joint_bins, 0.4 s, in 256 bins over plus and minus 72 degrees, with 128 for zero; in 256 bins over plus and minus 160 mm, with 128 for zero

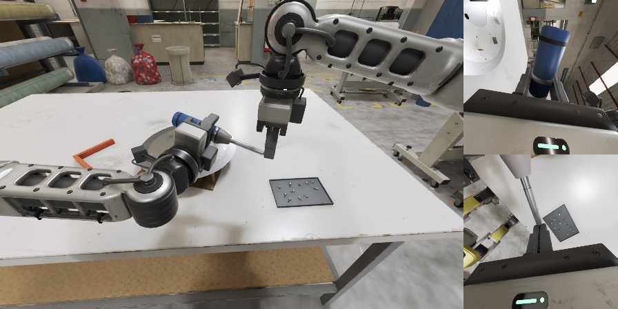R joints 101 32 -82 101 -78 102 3, 420 -106 170, 0 0 -100, 93 -38 0, 2. L joints 81 35 -97 129 -15 -74 -9, 489 13 193, 93 -37 0, -9 -23 97, 34. Torso joints 272. Base. Head -4 38. Camera 126 -6 397, 78 -6 -62, -7 -100 0

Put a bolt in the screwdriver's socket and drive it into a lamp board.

128 127 128 127 128 128 128 1 128 128 128 128 128 128 128 0 128 128 128 128 128 128
